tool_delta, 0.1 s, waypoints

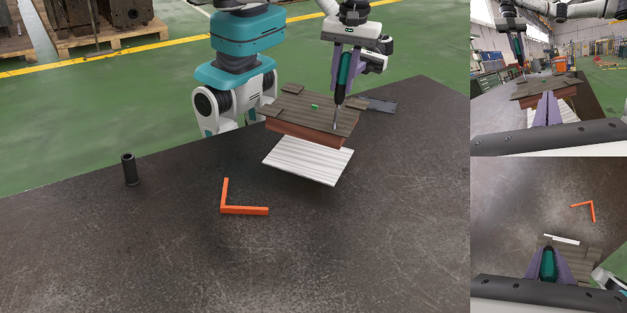R 269 481 955, -2 100 -3, -90 0 43, 27. L 351 590 1231, -69 13 -71, -72 0 69, 2. Base. Camera 802, 0 59 81, 100 0 0

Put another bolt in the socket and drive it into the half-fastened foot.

R500500502502499427473 L499499499500499501498 B500500500
